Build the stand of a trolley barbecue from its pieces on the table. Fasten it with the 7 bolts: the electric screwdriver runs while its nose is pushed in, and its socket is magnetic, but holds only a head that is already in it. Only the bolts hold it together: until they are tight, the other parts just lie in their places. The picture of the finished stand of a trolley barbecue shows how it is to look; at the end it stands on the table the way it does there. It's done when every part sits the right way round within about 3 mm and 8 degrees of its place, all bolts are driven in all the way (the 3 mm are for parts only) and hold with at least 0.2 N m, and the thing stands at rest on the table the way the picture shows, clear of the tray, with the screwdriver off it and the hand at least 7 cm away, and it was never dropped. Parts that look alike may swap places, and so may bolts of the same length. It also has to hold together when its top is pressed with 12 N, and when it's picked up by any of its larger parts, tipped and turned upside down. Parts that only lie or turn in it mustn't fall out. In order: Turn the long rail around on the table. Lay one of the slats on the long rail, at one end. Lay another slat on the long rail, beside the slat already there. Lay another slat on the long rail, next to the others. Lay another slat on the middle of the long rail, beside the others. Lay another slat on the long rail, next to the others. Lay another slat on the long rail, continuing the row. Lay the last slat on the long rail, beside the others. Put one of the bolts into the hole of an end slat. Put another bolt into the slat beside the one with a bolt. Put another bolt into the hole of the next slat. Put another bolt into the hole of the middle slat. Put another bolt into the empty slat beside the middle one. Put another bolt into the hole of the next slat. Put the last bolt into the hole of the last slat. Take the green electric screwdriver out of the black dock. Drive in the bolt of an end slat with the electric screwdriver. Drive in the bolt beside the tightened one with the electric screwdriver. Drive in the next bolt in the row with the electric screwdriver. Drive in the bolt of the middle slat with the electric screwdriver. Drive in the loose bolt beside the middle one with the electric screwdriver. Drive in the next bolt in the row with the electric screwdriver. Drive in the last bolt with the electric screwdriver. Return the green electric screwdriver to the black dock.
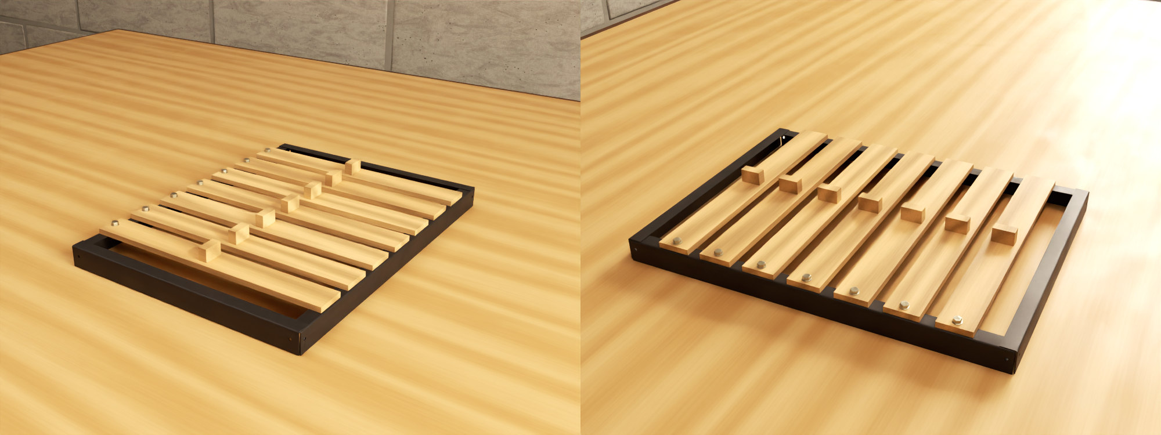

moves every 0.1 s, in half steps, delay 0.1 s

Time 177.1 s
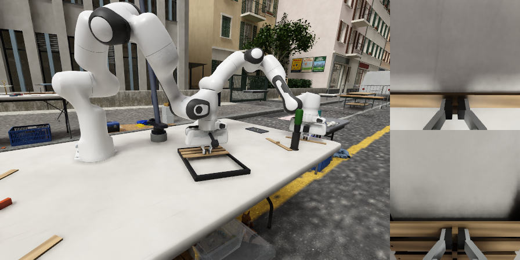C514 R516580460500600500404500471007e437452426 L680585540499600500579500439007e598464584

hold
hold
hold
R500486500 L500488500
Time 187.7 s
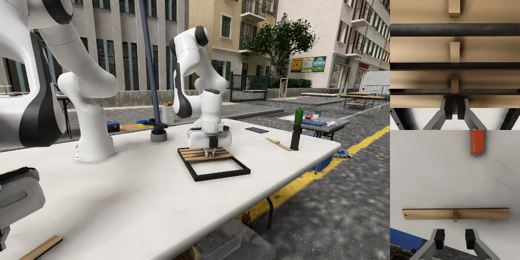C514 R412574315500600500540500592030e383449402 L519581452499600500596500529007e492447527

hold
hold
hold
hold
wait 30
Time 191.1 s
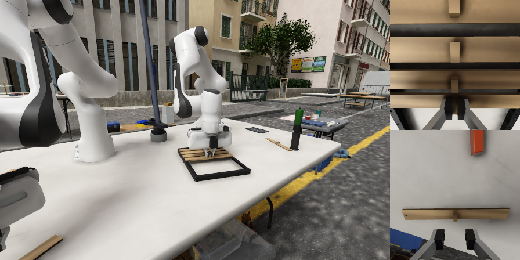C514 R412574315500600500540500592030e383449402 L519581452499600500596500529007e492447527

hold
hold
hold
hold
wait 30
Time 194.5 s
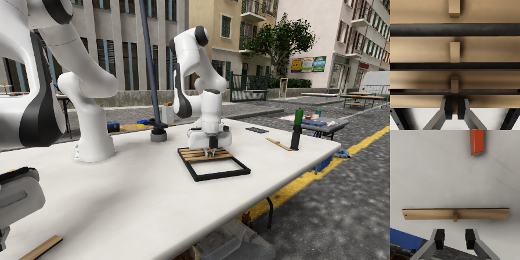C514 R412574315500600500540500592030e383449402 L519581452499600500596500529007e492447527

hold
hold
hold
hold
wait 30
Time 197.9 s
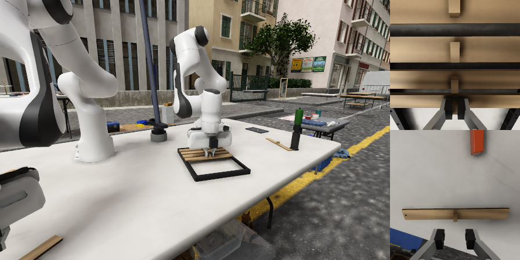C514 R412574315500600500540500592030e383449402 L519581452499600500596500529007e492447527

hold
hold
hold
hold
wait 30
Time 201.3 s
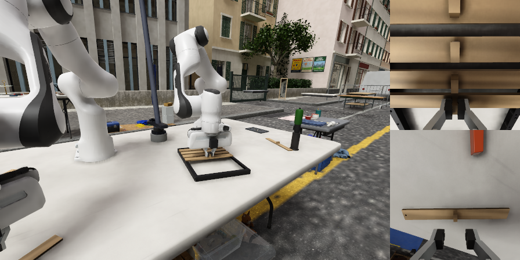C514 R412574315500600500540500592030e383449402 L519581452499600500596500529007e492447527

hold
hold
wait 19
R503510500
R506524499
